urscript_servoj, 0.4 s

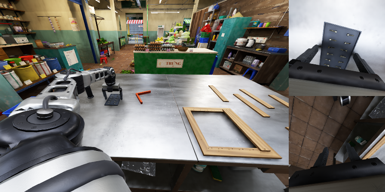R joints 89 63 -74 115 -84 104 56, 389 -270 931, 1 0 -100, 7 100 0, 54. L joints 67 78 -77 46 -87 80 -168, 355 679 776, 0 0 -100, 71 -71 0, 110. Torso joints 310. Base. Head 47 33. Camera 101 65 1203, 57 61 -55, 73 -68 0
servoj([1.5606, 1.1014, -1.2928, 2.0005, -1.4617, 1.8176, 0.9826]) # right
rq_move(129) # right
servoj([1.1690, 1.3537, -1.3453, 0.7942, -1.5148, 1.3943, -2.9298]) # left
rq_move(0) # left
set_torso([0.310])
set_base([0.000, 0.000, 0.0000])
set_head([0.8170, 0.5816])

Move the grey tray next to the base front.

servoj([1.1629, 1.3514, -1.3465, 0.7912, -1.5113, 1.3877, -2.9315]) # left
rq_move(93) # left
set_base([0.000, 0.000, 0.0001])
